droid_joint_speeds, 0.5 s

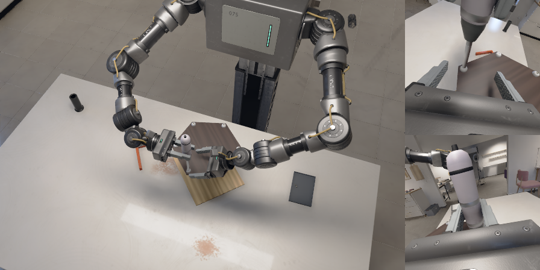R joints 59 32 -73 74 -27 51 -132, 580 -49 342, -9 100 0, 100 9 1, 34. L joints 73 25 -108 89 -7 7 -110, 559 -37 234, 16 -86 -49, -98 -18 0, 100. Torso joints 865. Base. Camera 1138 277 1402, -50 -24 -83, -40 92 -3

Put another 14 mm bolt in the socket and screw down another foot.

[0.00, 0.00, -0.01, -0.01, 0.00, 0.01, -0.01, 1.00, 0.00, 0.00, 0.00, 0.00, 0.00, 0.00, 0.00, 0.09, 0.000, 0.000, 0.000, 0.000]
